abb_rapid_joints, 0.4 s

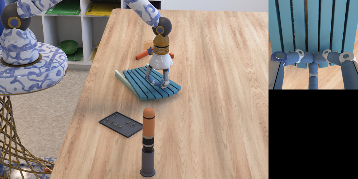R joints -11 54 -16 81 17 48 -10, 609 13 52, 0 0 -100, 100 0 0, 0, tips 0 -8 132, 7 4 132, -7 4 133. Torso joints 528. Base. Camera 632 -1567 903, -7 87 -48, 100 8 0
MoveAbsJ [-11.1,54.1,-15.6,80.7,17.2,47.5,-10.1], vmax, fine, tool0;
g_MoveTo 0.0;
Set_thumb [0.0,-7.9,132.3];
Set_index [6.6,4.5,132.2];
Set_middle [-6.8,4.2,132.7];
Set_torso [527.9];
Set_base [0.0,0.0,0.0];

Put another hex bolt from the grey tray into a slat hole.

MoveAbsJ [-11.1,54.5,-15.5,80.7,17.2,47.2,-10.1], vmax, fine, tool0;
Set_thumb [0.0,-3.1,128.9];
Set_index [0.2,0.2,127.1];
Set_middle [-0.8,1.0,127.7];
Set_base [-0.1,0.1,0.0];
